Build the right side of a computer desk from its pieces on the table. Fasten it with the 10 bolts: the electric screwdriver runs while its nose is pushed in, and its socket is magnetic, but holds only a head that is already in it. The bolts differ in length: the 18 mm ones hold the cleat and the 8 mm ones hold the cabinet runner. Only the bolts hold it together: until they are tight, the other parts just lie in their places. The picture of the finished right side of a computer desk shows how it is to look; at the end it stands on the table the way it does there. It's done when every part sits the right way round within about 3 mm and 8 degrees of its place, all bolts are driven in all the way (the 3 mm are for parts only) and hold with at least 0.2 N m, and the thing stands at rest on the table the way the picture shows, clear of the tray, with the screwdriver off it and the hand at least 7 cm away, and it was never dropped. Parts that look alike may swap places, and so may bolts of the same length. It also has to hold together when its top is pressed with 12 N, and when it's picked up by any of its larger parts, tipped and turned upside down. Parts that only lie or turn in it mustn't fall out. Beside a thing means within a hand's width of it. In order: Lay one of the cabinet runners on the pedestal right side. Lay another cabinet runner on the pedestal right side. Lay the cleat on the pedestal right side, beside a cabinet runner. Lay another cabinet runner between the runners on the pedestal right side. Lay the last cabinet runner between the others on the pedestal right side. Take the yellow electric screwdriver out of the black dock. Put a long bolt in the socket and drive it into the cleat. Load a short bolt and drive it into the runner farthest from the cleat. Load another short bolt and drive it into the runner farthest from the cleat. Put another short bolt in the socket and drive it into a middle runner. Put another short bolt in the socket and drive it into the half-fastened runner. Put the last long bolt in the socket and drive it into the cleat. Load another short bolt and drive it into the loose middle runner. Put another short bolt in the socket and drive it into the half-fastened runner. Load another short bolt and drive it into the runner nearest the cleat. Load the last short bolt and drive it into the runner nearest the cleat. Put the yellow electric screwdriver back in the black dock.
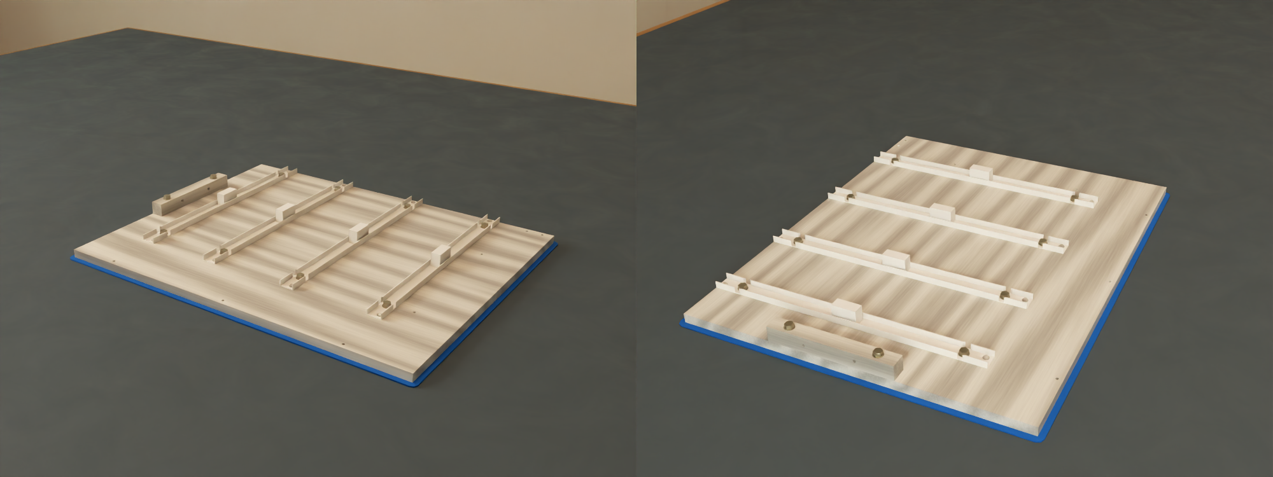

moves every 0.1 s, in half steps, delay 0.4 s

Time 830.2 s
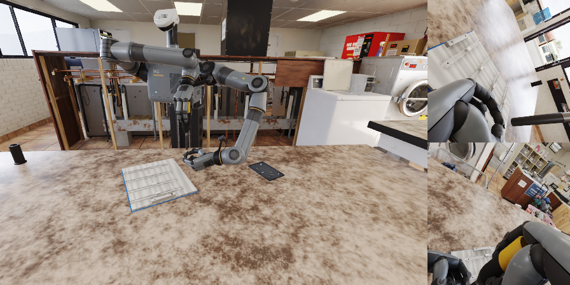C522 R473553452501600494472495404027t517527623i526570624m506570624r486542556e391491486 L472594451430497571565455562000t517461607i524450609m506456570r487459562e553525488

Ri500484496m499483493
Ri500484495m499483493
Ri500484495m499483493
Ri500484495m499483493
Ri500484496m499483493
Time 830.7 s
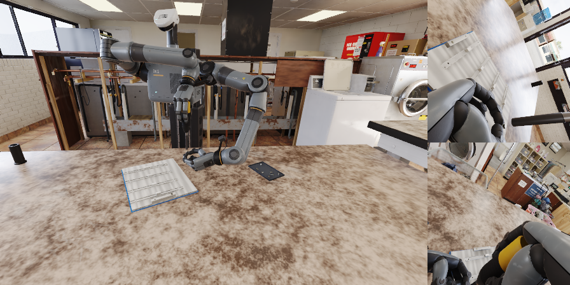C522 R473553452501600494472495404027t517527623i526570624m506570624r486542556e391490486 L472594451430497571564455562000t517461607i524450609m506456570r487459562e553525488

Ri500484496m499483493
Ri500484496m499483493
Ri500484496m499483493
Ri500484496m499483493
